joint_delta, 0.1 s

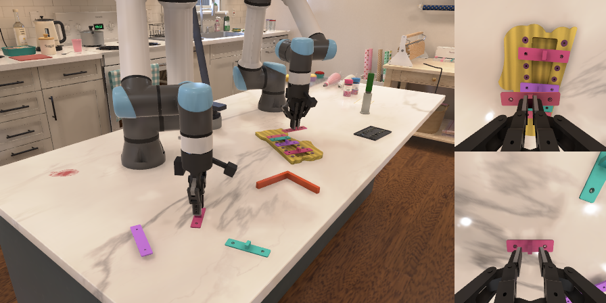R joints -39 5 135 140 90 -72, 446 -558 45, 0 0 -100, 54 -84 0, 28. L joints 35 14 112 125 90 -171, 403 17 102, -2 2 -100, -43 -90 -1, 7. Camera 979 -1115 516, -57 72 -39, 78 62 1

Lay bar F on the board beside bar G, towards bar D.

R499500500500499499500 L516547492547493476493
